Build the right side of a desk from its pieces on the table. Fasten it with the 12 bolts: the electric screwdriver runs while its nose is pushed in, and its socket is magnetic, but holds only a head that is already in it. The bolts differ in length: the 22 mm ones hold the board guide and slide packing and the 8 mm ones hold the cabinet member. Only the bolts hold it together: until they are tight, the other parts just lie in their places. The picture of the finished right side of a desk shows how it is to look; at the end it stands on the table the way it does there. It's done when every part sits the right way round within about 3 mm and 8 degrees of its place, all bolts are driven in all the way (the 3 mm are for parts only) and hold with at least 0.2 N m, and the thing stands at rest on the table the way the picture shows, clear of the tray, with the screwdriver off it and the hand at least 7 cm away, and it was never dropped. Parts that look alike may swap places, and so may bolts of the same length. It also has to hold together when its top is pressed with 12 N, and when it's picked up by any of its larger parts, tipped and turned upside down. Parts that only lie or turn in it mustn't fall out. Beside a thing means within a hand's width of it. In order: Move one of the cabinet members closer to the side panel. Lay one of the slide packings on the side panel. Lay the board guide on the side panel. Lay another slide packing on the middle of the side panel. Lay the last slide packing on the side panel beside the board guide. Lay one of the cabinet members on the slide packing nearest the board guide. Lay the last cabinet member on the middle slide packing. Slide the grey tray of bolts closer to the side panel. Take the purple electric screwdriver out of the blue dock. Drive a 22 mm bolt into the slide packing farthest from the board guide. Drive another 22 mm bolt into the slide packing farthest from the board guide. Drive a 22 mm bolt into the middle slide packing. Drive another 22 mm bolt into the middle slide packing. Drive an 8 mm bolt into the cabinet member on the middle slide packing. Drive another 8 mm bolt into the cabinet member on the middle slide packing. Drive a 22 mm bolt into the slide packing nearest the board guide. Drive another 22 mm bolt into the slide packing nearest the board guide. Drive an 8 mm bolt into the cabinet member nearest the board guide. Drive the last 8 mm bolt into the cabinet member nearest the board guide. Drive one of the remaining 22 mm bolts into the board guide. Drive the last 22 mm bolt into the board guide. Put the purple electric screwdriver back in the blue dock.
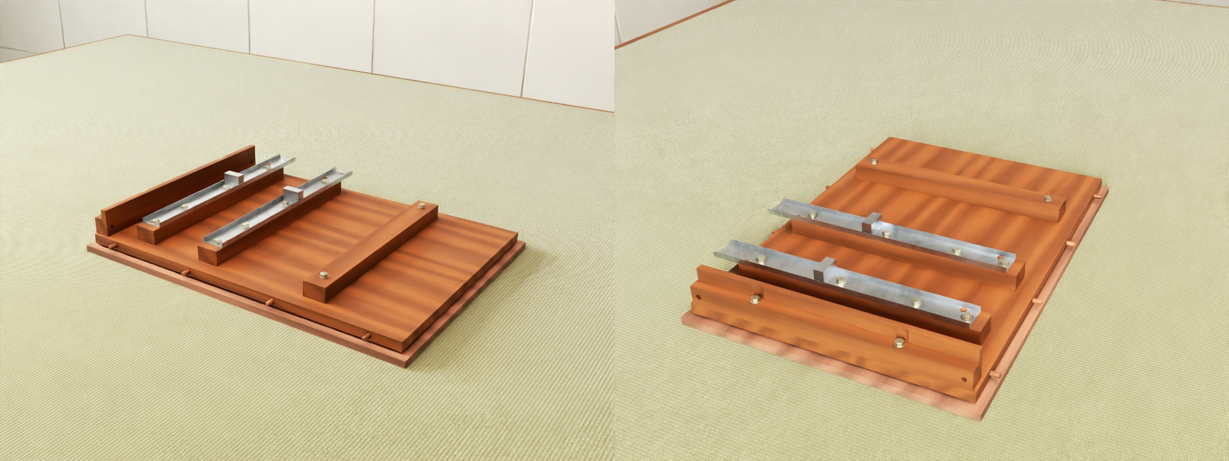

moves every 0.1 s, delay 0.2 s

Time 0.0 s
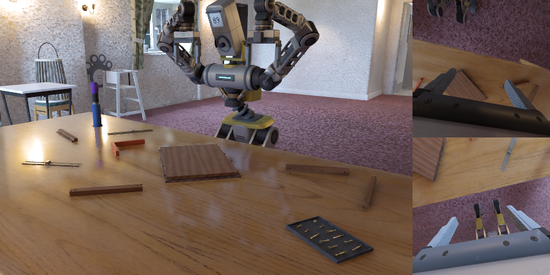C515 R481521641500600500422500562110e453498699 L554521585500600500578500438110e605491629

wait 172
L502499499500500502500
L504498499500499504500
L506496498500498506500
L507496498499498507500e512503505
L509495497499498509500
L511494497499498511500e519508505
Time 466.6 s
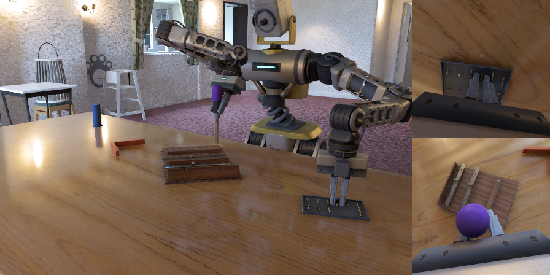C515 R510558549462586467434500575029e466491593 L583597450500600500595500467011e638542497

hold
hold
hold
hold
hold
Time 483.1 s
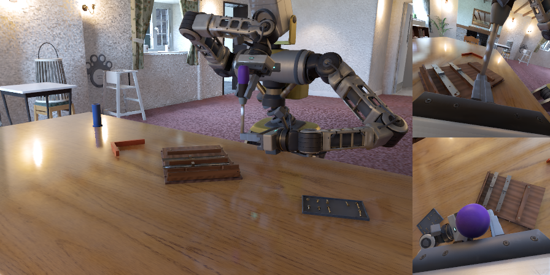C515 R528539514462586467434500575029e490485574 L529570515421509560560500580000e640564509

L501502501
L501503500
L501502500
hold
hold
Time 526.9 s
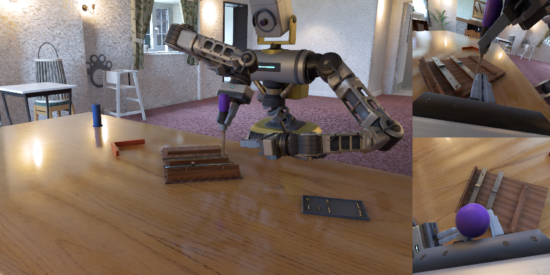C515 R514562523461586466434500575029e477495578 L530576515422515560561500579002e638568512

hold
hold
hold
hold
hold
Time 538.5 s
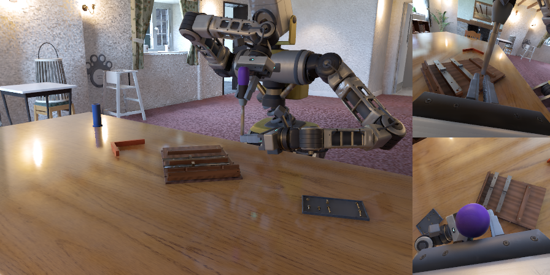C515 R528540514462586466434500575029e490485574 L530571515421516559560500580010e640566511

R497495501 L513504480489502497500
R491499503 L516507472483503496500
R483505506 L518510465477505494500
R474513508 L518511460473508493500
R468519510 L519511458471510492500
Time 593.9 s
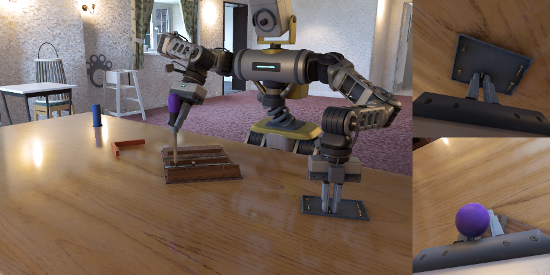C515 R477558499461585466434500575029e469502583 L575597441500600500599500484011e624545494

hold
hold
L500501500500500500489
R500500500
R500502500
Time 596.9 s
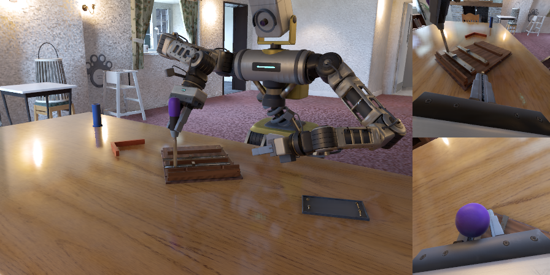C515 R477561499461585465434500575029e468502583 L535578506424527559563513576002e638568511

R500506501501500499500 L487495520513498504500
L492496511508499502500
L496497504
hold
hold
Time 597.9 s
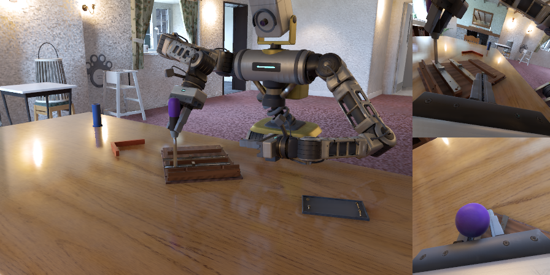C515 R477561499461585465434501575029e468503583 L529575516421509560560500580002e636574517

hold
R500506500
R500506500
hold
R501506501
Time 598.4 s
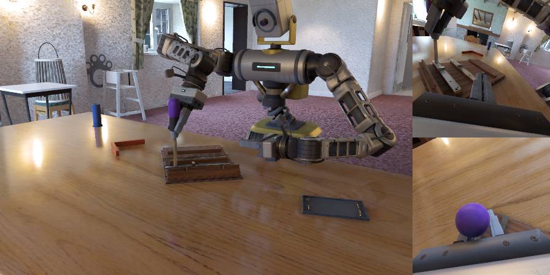C515 R477562499461585465434500575029e468503583 L529575516421509560560500580002e636574516

hold
hold
R500505501
R500506501
hold
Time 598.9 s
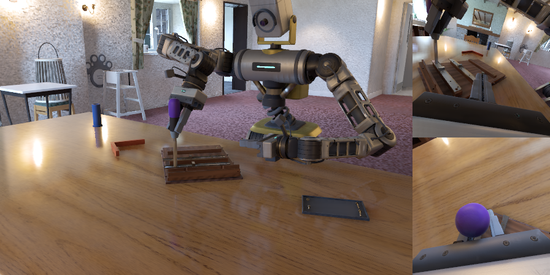C515 R477562499461585465434500575029e468503583 L529575516421509560560500580002e636574516

hold
hold
R500506501
hold
hold
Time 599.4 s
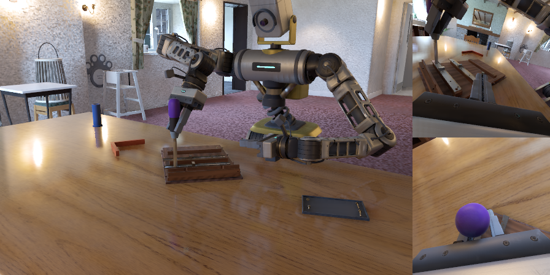C515 R477562499461585465434501575029e468503583 L529575516421509560560500580002e636574516

R500506501
hold
hold
hold
hold
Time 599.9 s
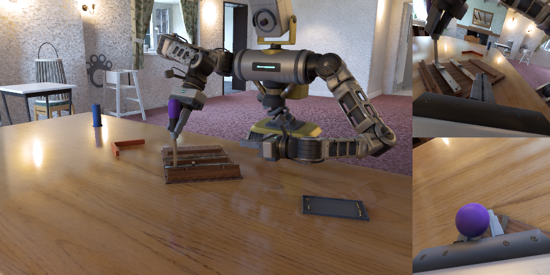C515 R477562499461585465434501575029e468503583 L529575516421509560560500580002e636574516

hold
hold
hold
hold
hold
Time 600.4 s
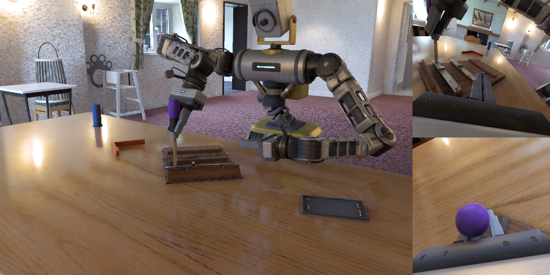C515 R477562499461585465434501575029e468503583 L529575516421509560560500580002e636574516

hold
hold
hold
hold
hold
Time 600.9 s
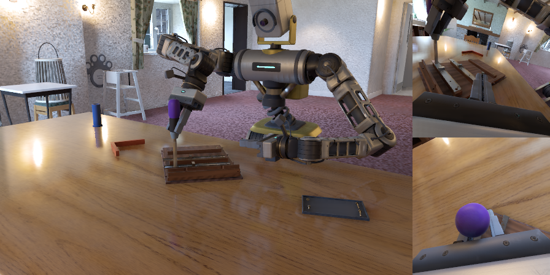C515 R477562499461585465434501575029e468503583 L529575516421509560560500580002e636574516

hold
hold
R500495500
R500478499
R502472499
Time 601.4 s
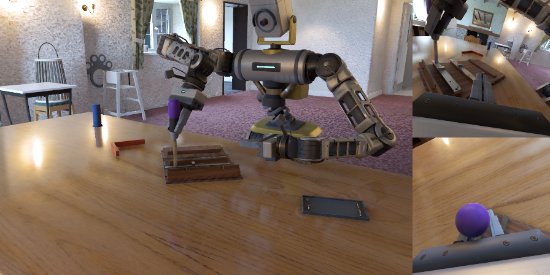C515 R477561499461585465434501575029e468503583 L529575516421509560560500580002e636574516

R505477501
R510487503
R517488505
R526486508e508486498
R534485510
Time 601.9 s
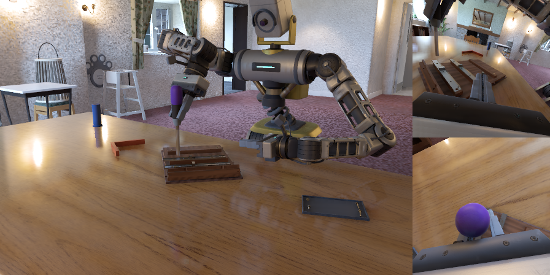C515 R481551500462586466434500575029e470498583 L529575516421509560560500580002e636574516

R539486512
R541487511
R542487511
R542488513e518486492
R541489514
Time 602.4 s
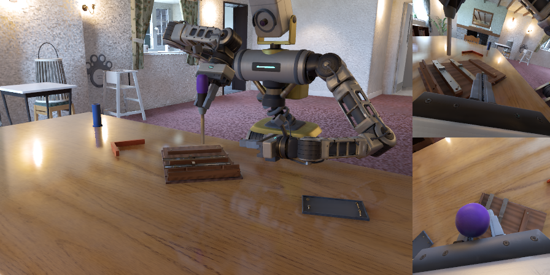C515 R502544506461586466434500575029e477491580 L529575516421509560560500580002e636574517

R540489513
R537492511
R533496509
R525499506
R517501503
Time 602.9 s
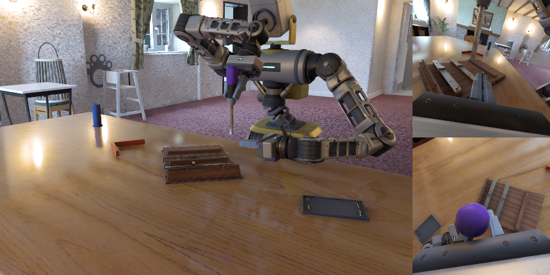C515 R523539513461586466434500575029e487486575 L529575516421509560560500580002e636574517

R509503502
R503503501
hold
hold
hold
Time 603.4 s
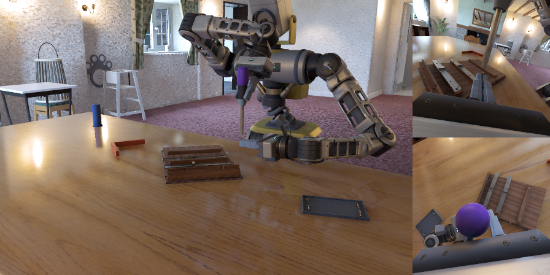C515 R528541514462586466434500575029e490486574 L529575516421509560560500580002e636574517

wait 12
L500499500
L500498500
L499496500
L499496499
L499497499
L500498499
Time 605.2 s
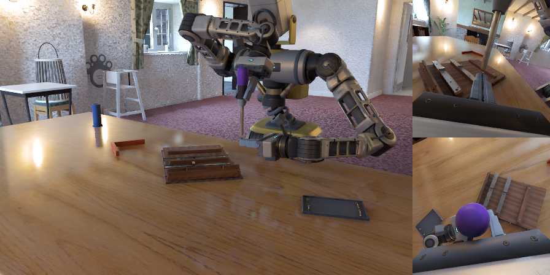C515 R528541514462586466434500575029e490486574 L529574516421509560560500580002e636573516

L500498500
L500497501
hold
L500498500
L500497500
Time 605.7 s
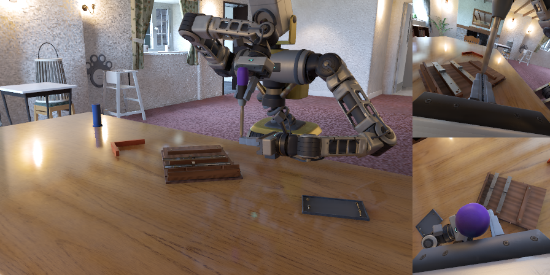C515 R528541514462586466434500575029e490486574 L528573515421509560560500580002e636573516

L500497500
L500496500
L500496500
L500495500
L500495501
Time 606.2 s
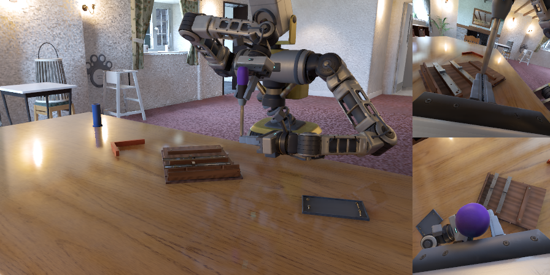C515 R528540514461586466434500575029e490486574 L529572515421509560560500580002e636572515

L499495501
L499496500
L499496500
L500496500
L500497500
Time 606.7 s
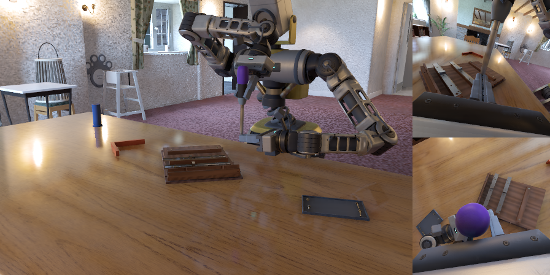C515 R528540514461586466434500575029e490486574 L528571515421509560560500580000e636572515

L500496500
hold
hold
L500499500
L500500500
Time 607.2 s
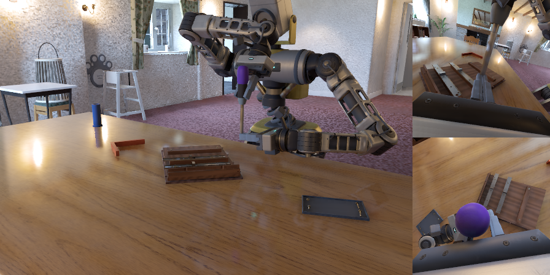C515 R528539514461586465434500575029e490486574 L528570515421509560560500580000e636572515

R500504500 L500502499
L501503499
L501502500
L501501500
hold
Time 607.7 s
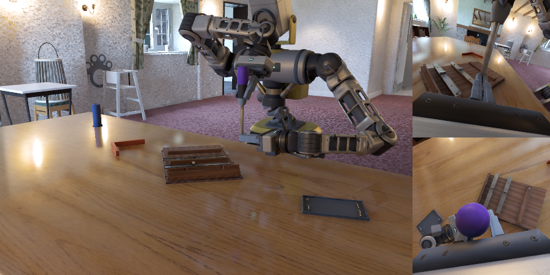C515 R528540514462586465434501575029e490486574 L529571515421509560560500580002e636572515

hold
hold
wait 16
L500500500500500501514
L500500500500500501508
L501501500
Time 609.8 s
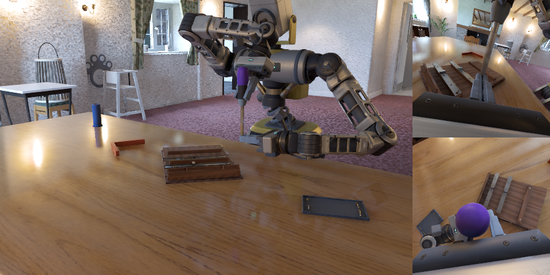C515 R528540514462586466434501575029e490486574 L529571515421509560560501580013e636573515

hold
L501501500500500499497
L501501499
R500498500 L503501497
R500497500 L507502493499500500500
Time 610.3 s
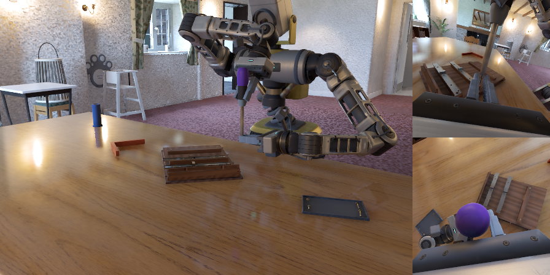C515 R528541514462586466434501575029e490486574 L529572515421509560560500580010e636572515

R500496501 L511503488495501499495
R500496500 L514504481489502497505
R497498497 L515507473482503494500
R491504492 L517512464476504492500
R485511489e495505500 L518515456471506491500
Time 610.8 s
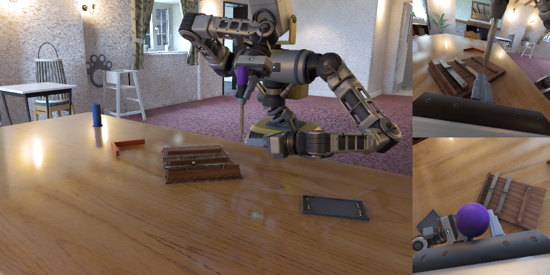C515 R527540513461586466434500575029e490486574 L535574506423522560563510577009e638568512

R482519486 L519515452469509489500
R481523486 L519513451468511488500
R485521489 L520512450469513487500
R490515493 L520511450470514486500
R496509497 L519510450471516486500
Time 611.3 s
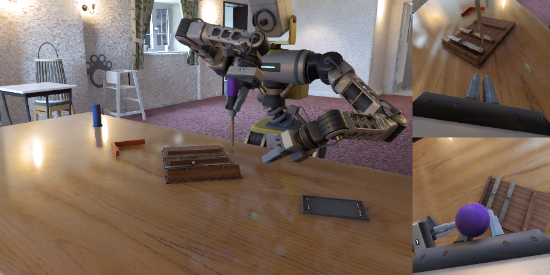C515 R518550507462586466434500575029e486492573 L546581481442567546579533551009e633555501

R500505500 L519510450473518485500
L521509449474519483500
L522507450476519482500
L520507455479518482500
R500499500 L515509462483516484500
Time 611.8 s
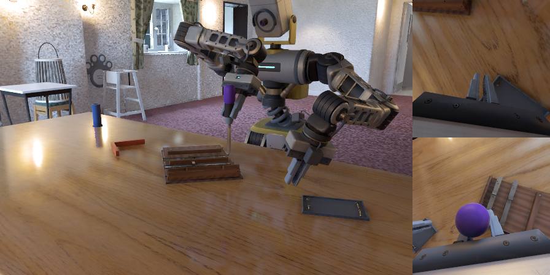C515 R517553506462586466434500575029e486494572 L557586453478596518598521506009e620545493

L510510472488512488500
L506509483492508492500
L503507492495504496500
L501505497
hold
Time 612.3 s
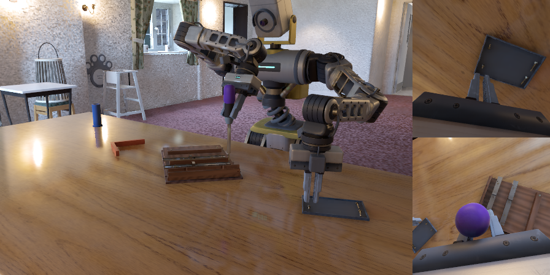C515 R517553506462586466434500575029e486494572 L563590439500600500599500484009e613541491

hold
hold
hold
hold
hold
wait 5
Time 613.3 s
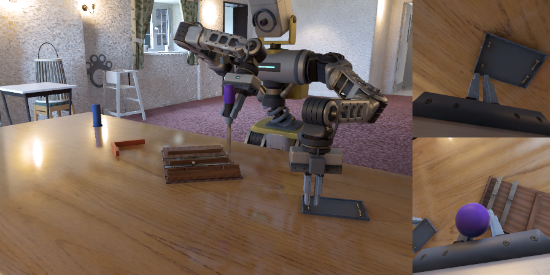C515 R517553506462586466434500575029e486494572 L563591439500600500599500484009e613541491

hold
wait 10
R500501500 L500501502500502500500
R500502501499500501500 L501502504500503500500
R501503501 L501504505500503500500
R501503501500500500500 L501505505500503500500
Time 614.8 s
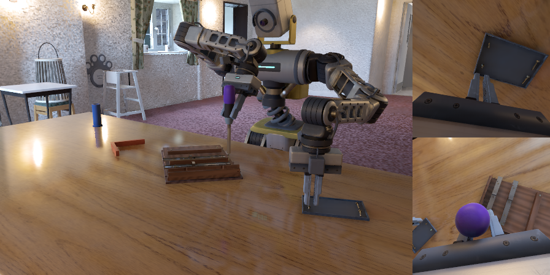C515 R517553506461585465434500575029e486494572 L563591440500600500598500482009e614542492

R501503501 L500506504
R501502501 L500506503
R500502500 L501505501
R500502500 L501504500
R499501500 L500503500
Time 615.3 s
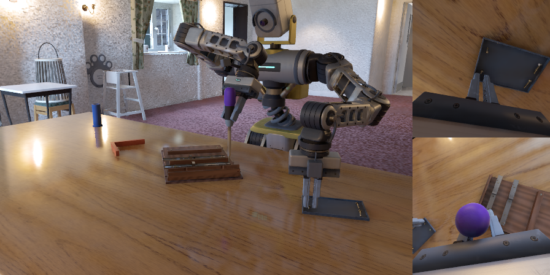C515 R518555506461585465434500575029e486495572 L564594442500600500598500479009e615544492

R499501500 L500503501
R499501499 L500503501
R500501499
R500501500 L501502500
R500501500 L501502501
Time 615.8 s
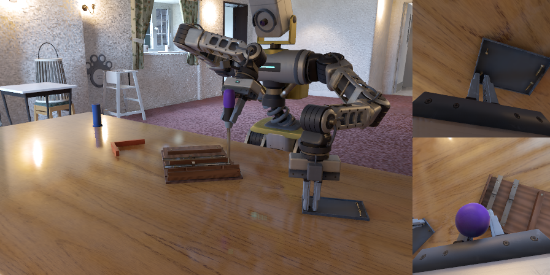C515 R517556506461585466434500575029e485495572 L564596442500600500598500479009e615544492

R500502500 L500502500
R500502500 Le501497499
R501502501 L500501500
R501501501e501497500 L500501500
R500501500 L500502500
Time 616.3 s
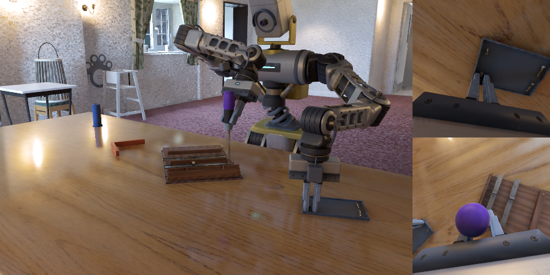C515 R517558506461585465434500575029e485496571 L564597442500600500598500479009e616544492

hold
R500501500
hold
hold
hold
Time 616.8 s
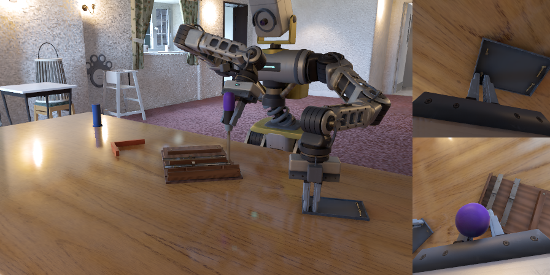C515 R517558506461585465434500575029e486496571 L564597442500600500598500479009e616543492

hold
hold
hold
hold
L500502500500501500491
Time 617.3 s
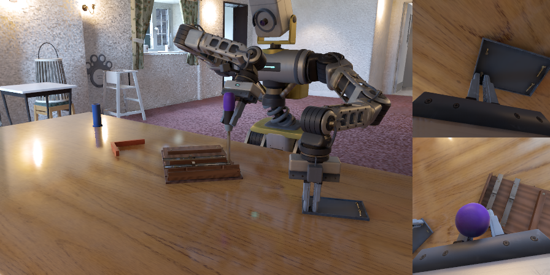C515 R517558506461585465434500575029e486496571 L564597442500600500598500479009e616543492

R500500500
R500502500
R500504500
R500504500
R500504501
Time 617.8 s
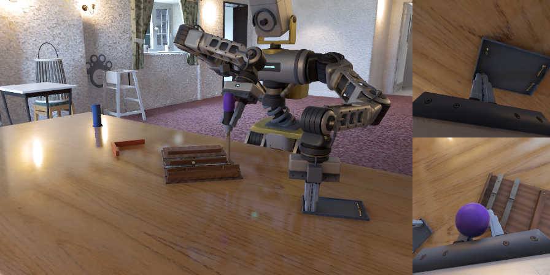C515 R517559506461585465434500575029e485496571 L564597442500600500598500478002e616543492

R501504501
R501505501 L500500500
R501506501 L500497501
R500506501 L499492503501498501500
L497487506503496503500
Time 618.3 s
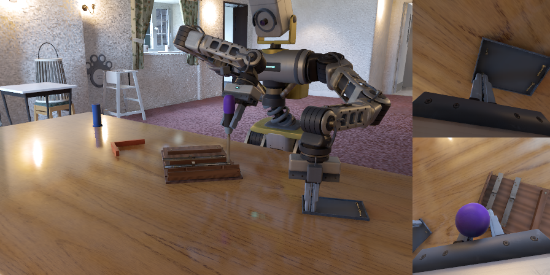C515 R517560506461585465434501575029e485497571 L564596442500600500598500478002e616543492

R500505500 L493486514506493506500
L489486524510489510500
L483488535515485514500
L477490544519482516500
L476491547522480516500
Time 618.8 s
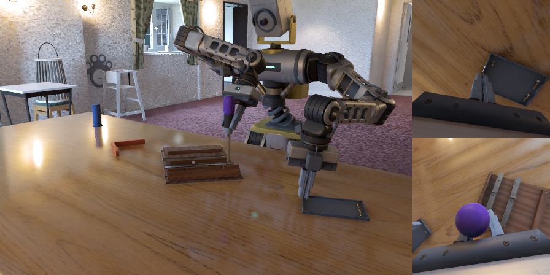C515 R517561506461585465434501575029e485497571 L559589453484598513599517497002e621545493

L477490547525480516500
R501504500 L478490548526481515500
R501505500 L478490549527482514500
L478490549528484513500e518517515
L477491548529486512500
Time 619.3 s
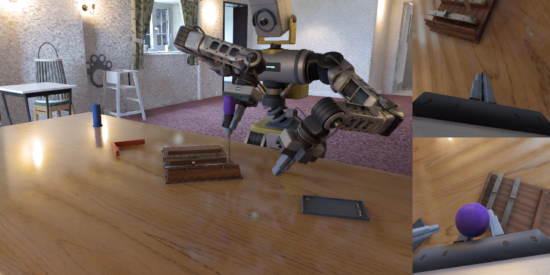C515 R517561506460585465434500575029e486497571 L546584479448576540584534543002e631554500

R500505500 L477492547530488511500
L477494545530489509500
L479493542528491508500
L481491539526493508500
R500505501 L485492531521495506500
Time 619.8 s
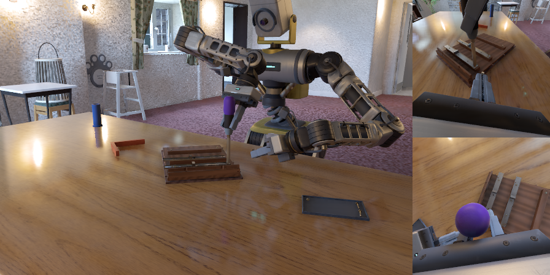C515 R517561506461585465434500575029e486497571 L534579504426536557565515574002e636566509

L490494522515497504500
L494495513509499503500
L498496505504500501500
R500505501 L500498501
L500500500500500500500
